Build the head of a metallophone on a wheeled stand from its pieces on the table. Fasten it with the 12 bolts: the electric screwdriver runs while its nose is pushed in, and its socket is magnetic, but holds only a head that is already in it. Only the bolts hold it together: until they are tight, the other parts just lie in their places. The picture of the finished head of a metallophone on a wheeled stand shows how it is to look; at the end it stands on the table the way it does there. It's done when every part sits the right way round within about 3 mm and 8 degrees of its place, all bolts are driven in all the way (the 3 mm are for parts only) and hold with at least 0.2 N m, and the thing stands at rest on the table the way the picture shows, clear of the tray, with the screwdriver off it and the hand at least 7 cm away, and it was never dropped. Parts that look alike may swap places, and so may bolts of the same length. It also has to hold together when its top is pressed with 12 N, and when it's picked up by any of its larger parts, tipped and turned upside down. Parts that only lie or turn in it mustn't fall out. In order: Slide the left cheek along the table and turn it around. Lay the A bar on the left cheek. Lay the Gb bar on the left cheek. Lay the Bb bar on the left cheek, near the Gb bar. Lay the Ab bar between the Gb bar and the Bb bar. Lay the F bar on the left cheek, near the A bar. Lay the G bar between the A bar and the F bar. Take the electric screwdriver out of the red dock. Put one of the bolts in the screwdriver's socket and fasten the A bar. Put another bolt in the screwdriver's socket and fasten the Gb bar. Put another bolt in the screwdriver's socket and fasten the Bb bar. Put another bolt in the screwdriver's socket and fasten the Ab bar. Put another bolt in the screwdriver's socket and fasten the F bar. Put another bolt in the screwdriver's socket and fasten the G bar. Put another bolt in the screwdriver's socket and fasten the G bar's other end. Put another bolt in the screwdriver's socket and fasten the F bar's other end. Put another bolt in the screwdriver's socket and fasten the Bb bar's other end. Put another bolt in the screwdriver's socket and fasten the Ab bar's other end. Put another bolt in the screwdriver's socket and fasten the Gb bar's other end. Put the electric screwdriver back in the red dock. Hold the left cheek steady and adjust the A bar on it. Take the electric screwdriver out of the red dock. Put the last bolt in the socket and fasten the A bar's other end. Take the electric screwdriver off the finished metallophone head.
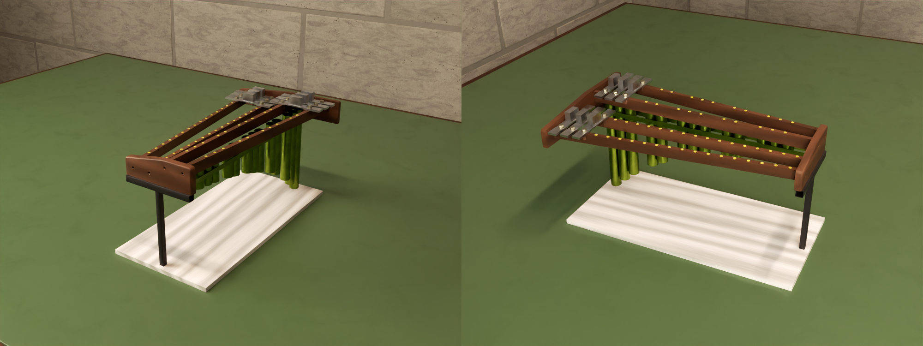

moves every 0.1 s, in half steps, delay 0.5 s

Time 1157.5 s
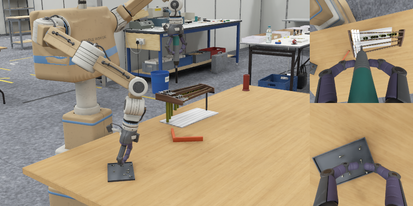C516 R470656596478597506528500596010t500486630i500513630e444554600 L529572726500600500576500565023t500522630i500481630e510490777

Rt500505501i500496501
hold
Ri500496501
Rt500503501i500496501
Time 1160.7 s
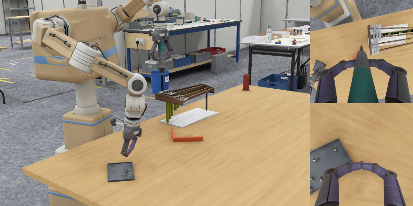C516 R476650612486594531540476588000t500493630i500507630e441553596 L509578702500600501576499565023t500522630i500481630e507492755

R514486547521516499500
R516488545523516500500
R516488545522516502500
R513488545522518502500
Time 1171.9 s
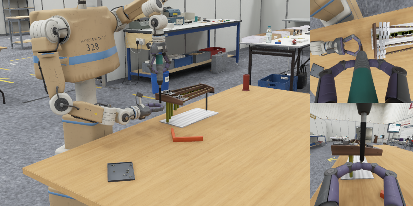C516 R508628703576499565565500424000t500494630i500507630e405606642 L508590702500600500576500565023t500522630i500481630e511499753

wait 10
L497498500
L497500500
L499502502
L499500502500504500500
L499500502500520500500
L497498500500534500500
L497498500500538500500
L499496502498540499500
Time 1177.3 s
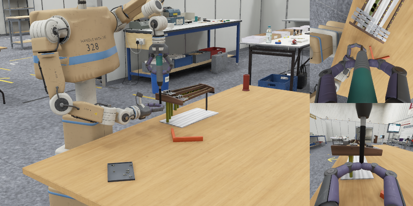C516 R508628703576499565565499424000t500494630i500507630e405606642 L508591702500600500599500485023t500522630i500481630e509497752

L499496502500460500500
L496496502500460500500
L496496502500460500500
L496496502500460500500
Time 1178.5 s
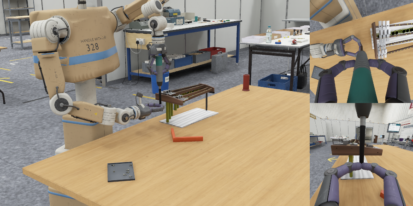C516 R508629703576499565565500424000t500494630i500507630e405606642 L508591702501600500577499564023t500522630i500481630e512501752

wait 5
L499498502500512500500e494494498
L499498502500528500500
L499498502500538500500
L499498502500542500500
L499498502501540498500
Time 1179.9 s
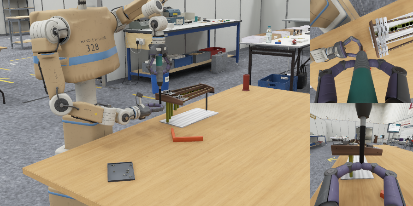C516 R509629703576499565565500424000t500494630i500507630e405607642 L508592702500600500591500541023t500522630i500481630e511499753

L499496502500542500500
L497498500498540499500
L497498500498540499500e492490497
R499498502 L497496500500540500500
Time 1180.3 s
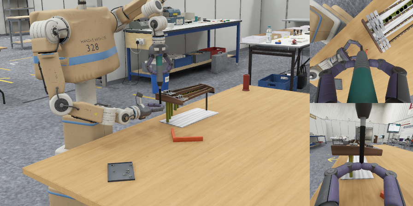C516 R509628703576499565565499424000t500494630i500507631e405607642 L508591702500600500599499513023t500522630i500481630e510498752

L499496502500540500500
L499496502500540500500
L499496502500540500500
L499496502500538500500
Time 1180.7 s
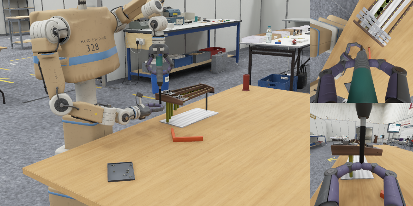C516 R509629703576499565565499424000t500494630i500507630e405606642 L508592702501600500599499487023t500522630i500481630e509497752

L497496500498538499500
L497496500498526499500
L499496502500512500500
L499496502
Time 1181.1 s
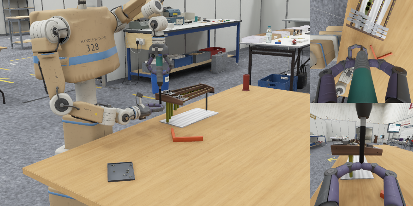C516 R509629703576499565565499424000t500493630i500507630e405606642 L508592702501600500591500459023t500522630i500481630e508495751

hold
hold
hold
hold
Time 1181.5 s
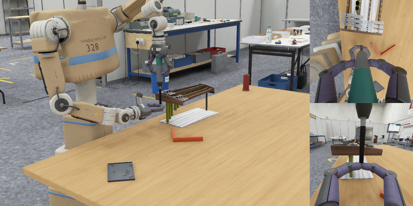C516 R509629703576499565565500424000t500493630i500506630e405606642 L508592702501600500581499442023t500522630i500481630e507495751

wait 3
Rt500505496i500492495
Rt500502498i500496498
Rt500499500i500501500
Rt500497500i500503500
Rt500495500i500505500
Rt500494500i500506500
hold
hold
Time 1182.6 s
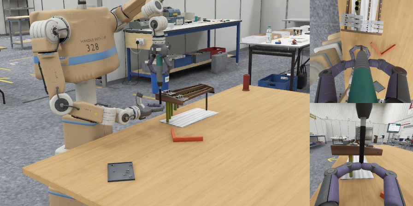C516 R509629703576499565565500424000t500493630i500507630e405606642 L508592702500600500581500442023t500522630i500481630e507495751

hold
hold
hold
L497492500
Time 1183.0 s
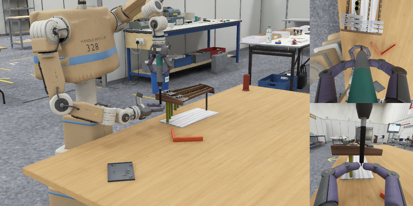C516 R509628703576499565565499424008t500487630i500512630e405606642 L508592702501600500581500442023t500522630i500481630e507495751

L499490502
L499486502
L499484502
L497478500
L497472500
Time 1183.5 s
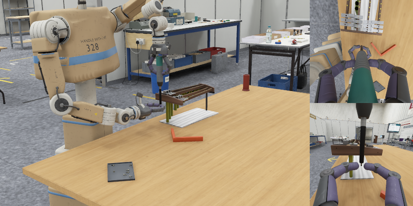C516 R509629703576499565565499424010t500486630i500513630e405606642 L508591702501600500581500442023t500522630i500481630e507494751

L497468500
L498468503
L498478503
hold
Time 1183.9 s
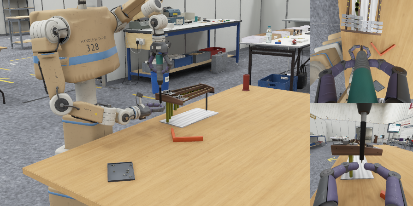C516 R509629703576499565565499424010t500486630i500513630e405606642 L508588702501600500581499442023t500522630i500481630e506493752

L497494500
hold
hold
hold
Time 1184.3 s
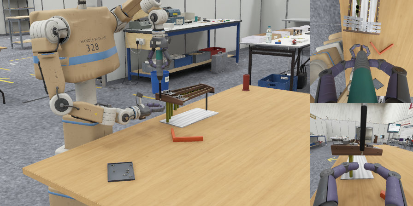C516 R509628703576499565565499424010t500486630i500513630e405606642 L508584702501600500582499442023t500522630i500481630e505490754

hold
hold
hold
hold
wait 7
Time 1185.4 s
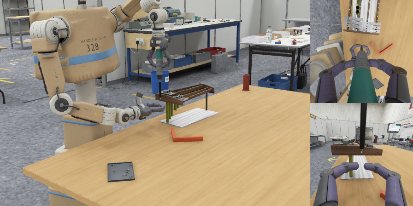C516 R509629703576499565565499424010t500486630i500513630e405606642 L508583702501600500581500442023t500522630i500481630e505490754

hold
hold
hold
hold
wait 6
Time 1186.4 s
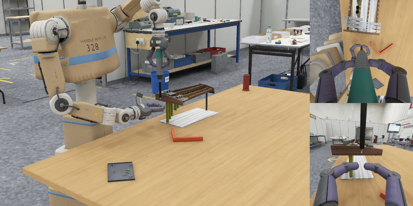C516 R509629703576499565565499424010t500486630i500513630e405606642 L508583702501600500581500442023t500522630i500481630e505490754

hold
hold
hold
hold
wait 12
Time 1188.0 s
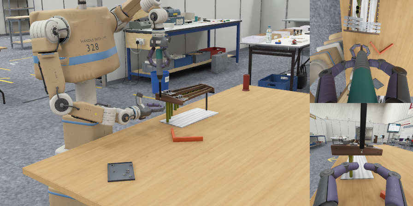C516 R509629703576499565565499424010t500486630i500513630e405606642 L508583702501600500581500442023t500522630i500481630e505490754

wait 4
L499486502500490500500
L499470502500474500500
Re507496485 L497468500500472500500
Re510494475 L497480500
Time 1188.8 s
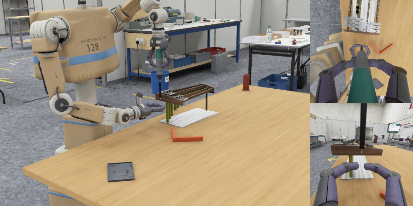C516 R509629703576499565565499424010t500486630i500513630e405606642 L508583702501600500581500442023t500522630i500481630e505490754

Re513492470 L497492500500496500500
Re512492471 L500496500
R499476502491504505500 L514488501500482500500
R499442504480510512500e483498479 L535474504500456500500e499496504
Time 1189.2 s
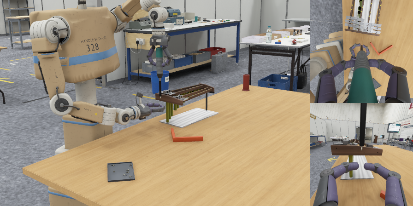C516 R509629703576499565565500424010t500486630i500513630e405606641 L508580702501600500588499452023t500522630i500481630e504489755

R507416508473520522500 L554474506500438500500
R519406512472528526500 L565484510498430499500
R547426518480532530500 L570494511498430499500
R574456529487534533500 L571498512501430498500
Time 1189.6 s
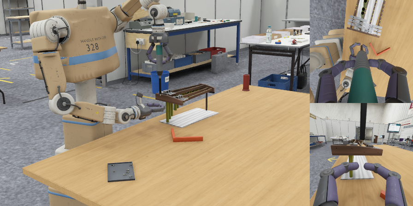C516 R509628703576500565565499424010t500486630i500513630e406605636 L508579702500600500590500456023t500522630i500481630e504489755

R570490531492530529500 L561506509501436498500
R541518522497522523500e552484550 L544514506501444498500
R517520508499514514500 L523522503501458498500
R504510501499506504500 L506528499500474497500
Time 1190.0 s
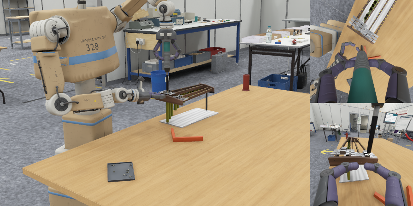C516 R512612704583523551554494416010t500486630i500513630e408605641 L520575703500600500600500500023t500522630i500481630e506490756

R497502500 L498528499498486499500
L497522500
L497512500
hold
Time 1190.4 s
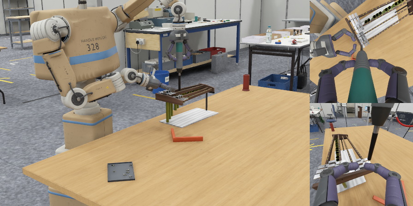C516 R524612709585541534538499407010t500486630i500513630e419603653 L533578705500600501590500543023t500522630i500481630e509496754

hold
hold
hold
L497496500
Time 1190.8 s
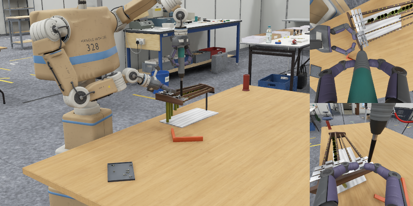C516 R525613709585542533537499407010t500486630i500513630e419603654 L533584705500600500586500551023t500522630i500481630e512499755

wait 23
L496496499
L494498498
hold
hold
L496496499
L494500501
hold
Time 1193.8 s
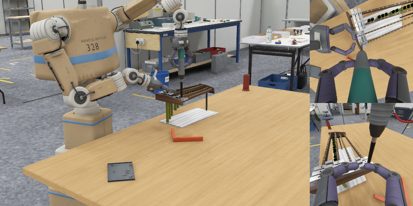C516 R525613709585542533537499407010t500486630i500513630e419603654 L533585705500600500586500551023t500522630i500481630e512499755

L497498500
hold
hold
hold
hold
